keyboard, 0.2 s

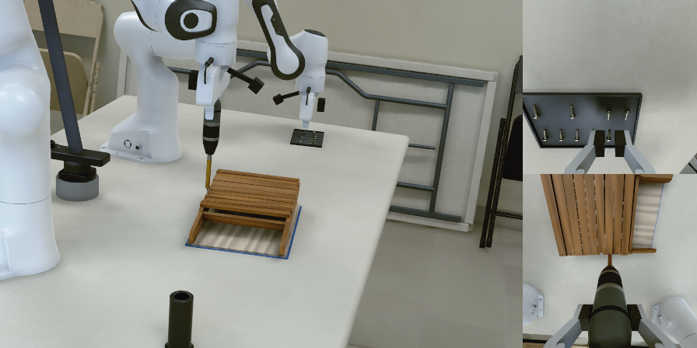R -70 491 1746, 0 100 0, -14 0 -99, 37. L 193 711 2463, 0 100 0, 11 0 99, 10. Camera 751, 3 34 94, 100 -8 0

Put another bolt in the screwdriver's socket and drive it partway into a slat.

R> a1 r7 w1 x35
